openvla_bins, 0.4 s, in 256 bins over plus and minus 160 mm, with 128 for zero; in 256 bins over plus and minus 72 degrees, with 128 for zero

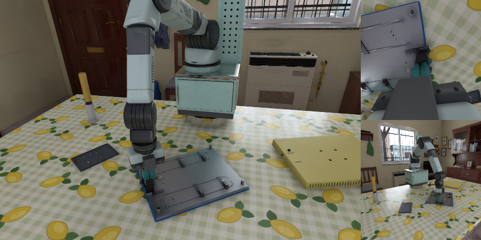R -93 186 713, 4 88 47, -93 20 -31, 5. Camera 1282, -4 -88 -46

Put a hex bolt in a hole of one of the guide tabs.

128 128 128 128 128 128 55
